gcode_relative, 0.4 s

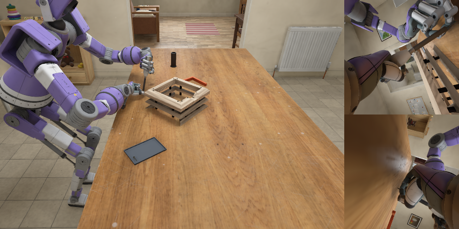R 466 101 13, 80 47 -39, -52 85 -4, 0, tips 17 39 106, 19 51 108, 7 45 63, -10 43 56. L 538 73 160, 70 -71 -11, 68 71 -19, 0, tips 35 -64 102, 20 -38 68, 5 -37 67, -9 -33 63. Base. Camera 605 -1076 638, 2 83 -56, 100 -2 1

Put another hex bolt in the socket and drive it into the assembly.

T2 G91 G1 X1.2 Y1.1 Z6.7
